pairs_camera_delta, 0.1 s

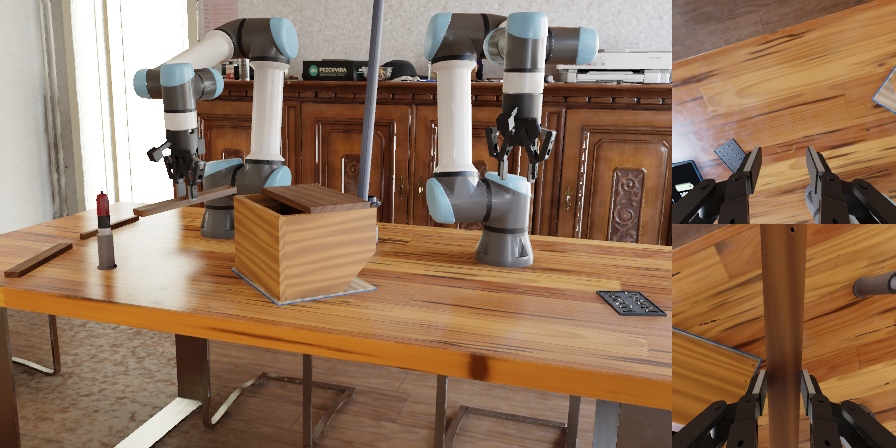R -361 -83 1655, 2 96 28, -77 -16 62, 36. L 359 -107 1354, -1 98 22, -82 -13 56, 49. Camera 491, 0 -98 -22

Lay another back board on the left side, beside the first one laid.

R: position x=+12 y=-24 z=-6 rotation rx=+1.4 ry=+8.8 rz=+1.5 grip=-8 | L: position x=+0 y=+0 z=+0
